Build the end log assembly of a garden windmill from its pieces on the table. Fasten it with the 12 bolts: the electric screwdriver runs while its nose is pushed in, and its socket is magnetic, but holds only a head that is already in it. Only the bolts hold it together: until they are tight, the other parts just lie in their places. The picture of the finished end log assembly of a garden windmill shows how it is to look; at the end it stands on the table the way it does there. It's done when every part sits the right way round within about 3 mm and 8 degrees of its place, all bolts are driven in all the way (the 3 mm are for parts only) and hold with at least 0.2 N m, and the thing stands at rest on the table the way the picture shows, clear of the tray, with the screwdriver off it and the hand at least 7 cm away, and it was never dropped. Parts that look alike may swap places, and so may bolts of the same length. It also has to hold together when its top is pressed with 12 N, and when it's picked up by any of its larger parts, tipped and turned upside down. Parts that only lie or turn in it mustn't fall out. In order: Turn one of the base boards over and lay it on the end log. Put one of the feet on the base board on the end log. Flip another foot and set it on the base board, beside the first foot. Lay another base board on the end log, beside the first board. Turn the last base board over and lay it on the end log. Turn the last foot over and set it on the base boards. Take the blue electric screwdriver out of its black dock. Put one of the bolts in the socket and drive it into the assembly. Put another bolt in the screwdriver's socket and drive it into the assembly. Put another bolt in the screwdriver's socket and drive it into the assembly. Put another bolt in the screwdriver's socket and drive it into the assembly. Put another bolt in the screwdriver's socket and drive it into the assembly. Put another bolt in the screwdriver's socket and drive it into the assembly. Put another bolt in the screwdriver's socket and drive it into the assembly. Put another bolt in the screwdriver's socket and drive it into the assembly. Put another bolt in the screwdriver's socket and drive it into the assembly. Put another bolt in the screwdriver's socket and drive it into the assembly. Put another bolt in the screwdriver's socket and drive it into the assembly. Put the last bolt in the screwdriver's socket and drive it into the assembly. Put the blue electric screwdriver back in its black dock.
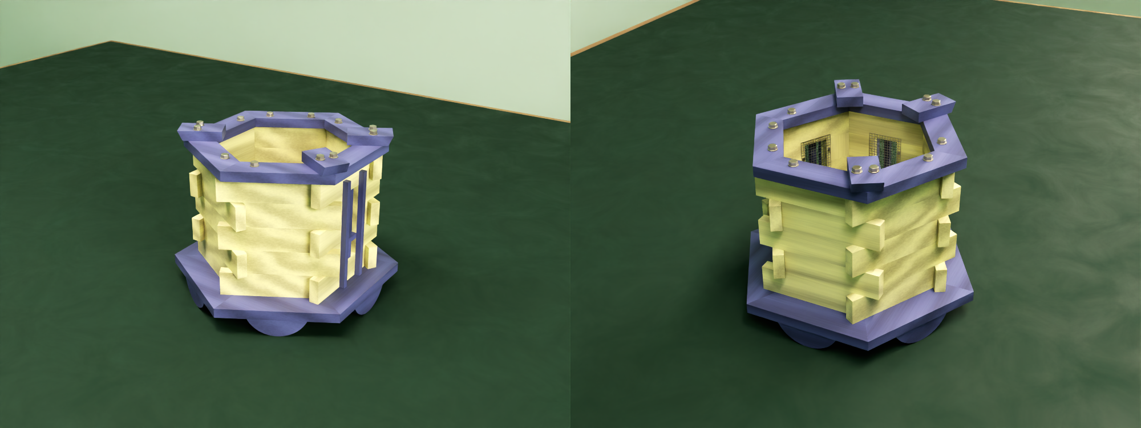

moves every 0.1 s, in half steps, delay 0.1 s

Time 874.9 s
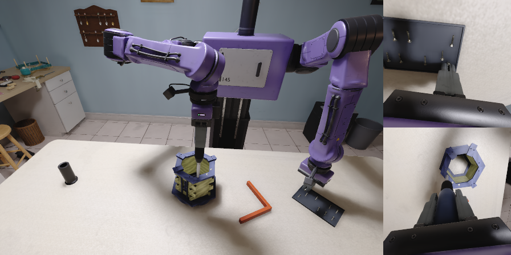C534 R508583358499600501509499600034e443527410 L618650371512599508445500583002e600515377

L500484498
hold
R502508500
L500500500
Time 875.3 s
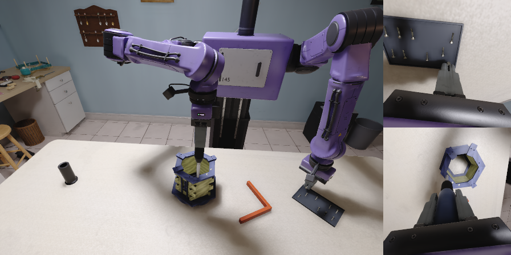C534 R508583358499600501509499600034e443527410 L618647371512599508445500583002e599512378

hold
R500506500
hold
hold
